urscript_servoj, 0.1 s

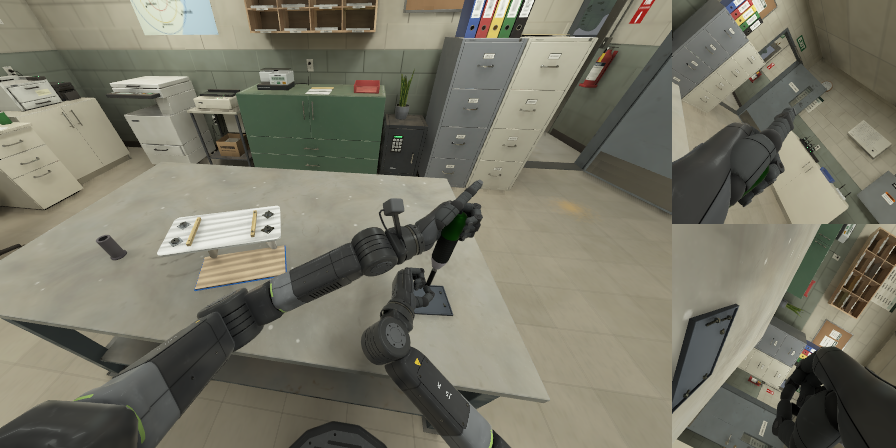R joints 16 13 -48 114 -58 -86 -16, 461 -180 883, 41 -89 -21, 91 42 0, 0, tips 18 41 106, 19 55 107, 6 44 68, -10 41 61, -21 40 55. L joints 53 6 -59 97 38 -17 98, 443 -232 1106, -25 -97 7, -96 24 -12, 0, tips 65 -95 80, 22 -41 77, 5 -39 77, -11 -36 75, -29 -44 76. Torso joints 276. Base. Head 7 38. Camera 105 10 1375, 75 10 -65, 13 -99 -1
servoj([0.2866, 0.2295, -0.8375, 1.9824, -1.0095, -1.4992, -0.2738]) # right
rq_move(255) # right
set_thumb([0.018, 0.041, 0.106]) # right
set_index([0.019, 0.055, 0.107]) # right
set_middle([0.006, 0.044, 0.068]) # right
set_ring([-0.010, 0.041, 0.061]) # right
set_little([-0.021, 0.040, 0.055]) # right
servoj([0.9273, 0.1064, -1.0337, 1.6953, 0.6550, -0.2948, 1.7111]) # left
rq_move(255) # left
set_thumb([0.065, -0.095, 0.080]) # left
set_index([0.022, -0.041, 0.077]) # left
set_middle([0.005, -0.039, 0.077]) # left
set_ring([-0.011, -0.036, 0.075]) # left
set_little([-0.029, -0.044, 0.076]) # left
set_torso([0.276])
set_base([0.000, 0.000, 0.0000])
set_head([0.1289, 0.6587])

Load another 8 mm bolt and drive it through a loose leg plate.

set_thumb([0.018, 0.043, 0.105]) # right
set_index([0.019, 0.053, 0.106]) # right
set_little([-0.021, 0.040, 0.056]) # right
servoj([0.9307, 0.1070, -1.0337, 1.6976, 0.6553, -0.3028, 1.7119]) # left
rq_move(254) # left
set_thumb([0.064, -0.096, 0.080]) # left
set_index([0.022, -0.042, 0.073]) # left
set_middle([0.005, -0.041, 0.071]) # left
set_ring([-0.011, -0.036, 0.071]) # left
set_little([-0.029, -0.043, 0.074]) # left
set_base([0.000, 0.000, 0.0001])
